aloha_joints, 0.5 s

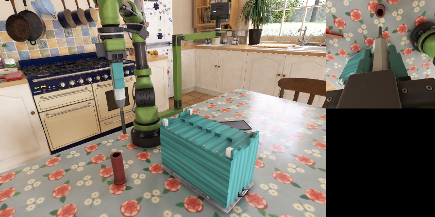R joints 29 -13 -13 98 -41 114 24, 189 -196 356, 1 -2 -100, -97 24 -2, 32. Camera 718 -415 500, -75 53 -39, 59 80 -5
[0.510, -0.219, -0.227, 1.716, -0.711, 1.989, 0.422, 0.34]

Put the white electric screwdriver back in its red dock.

[0.560, -0.138, -0.325, 1.982, -0.497, 1.536, 0.536, 0.01]
